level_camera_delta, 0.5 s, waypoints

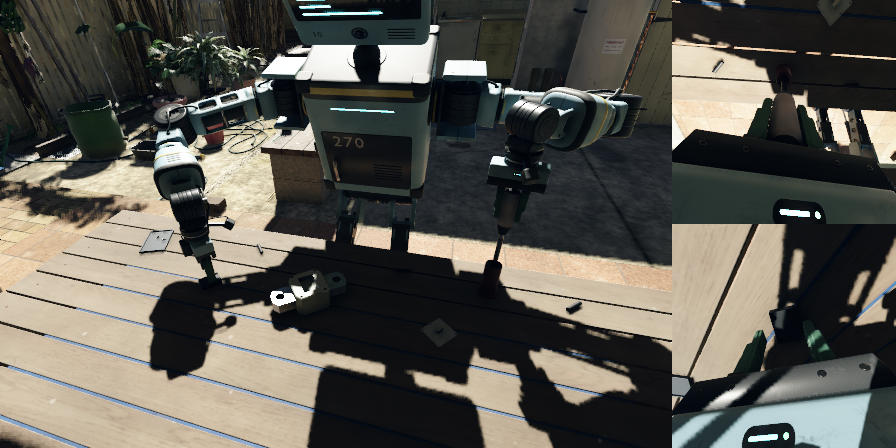R -374 648 762, 0 100 0, 54 0 -84, 52. L 364 450 694, 0 100 0, -90 0 45, 33. Base. Camera 690, -2 55 83, 100 4 0

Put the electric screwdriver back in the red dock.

R500500500 L498564498500500500490 B500500500
